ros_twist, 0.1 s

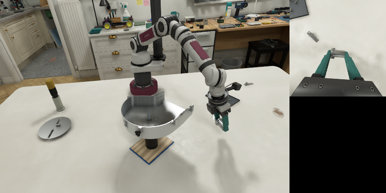R 426 319 70, -11 25 -96, 96 29 -4, 43. Camera 993 50 613, -83 -4 -56, 1 100 -9

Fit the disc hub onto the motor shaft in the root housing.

twist: {linear: {x: 0.129, y: -0.069, z: 0.181}, angular: {x: 0.04, y: -0.52, z: 0.28}}
gripper: {position: 0.033}
